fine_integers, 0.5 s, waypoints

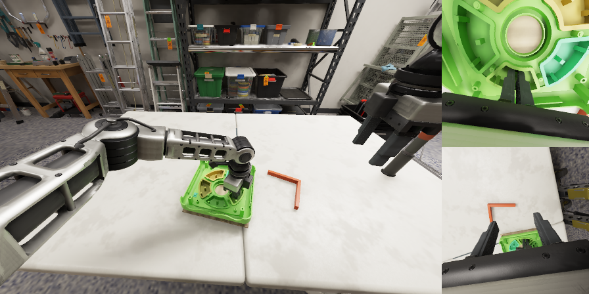R 390 -300 296, 0 0 -100, -98 18 0, 62. L 445 -35 31, 1 0 -100, 88 -48 1, 5. Base. Head 3 38. Camera 126 5 495, 79 4 -62, 5 -100 0
38994,-29999,29645,-20172,24079,-41,6170,44455,-3460,3104,26976,15989,126,483,0,0,0,526,6626

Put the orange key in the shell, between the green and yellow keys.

38989,-30001,29644,-20172,24079,-42,6170,44442,-3468,3136,26953,15953,32,2400,1,2,2,503,6626
